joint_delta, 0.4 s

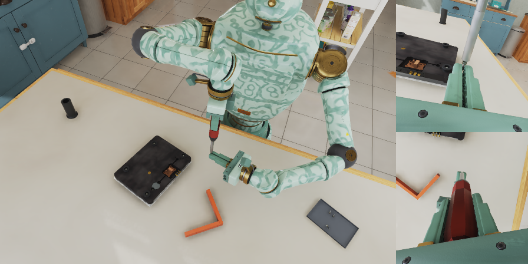R joints 124 18 -84 92 -114 125 114, 482 -40 1047, 0 0 -100, -98 -18 0, 30. L joints 63 31 -66 90 -58 60 -101, 484 -30 872, -21 -97 -11, -98 21 1, 3. Torso joints 211. Base. Camera 1017 98 1671, -59 -21 -78, -39 92 4

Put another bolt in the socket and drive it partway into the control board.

R489503499510495491510490 L500500500500500500500503
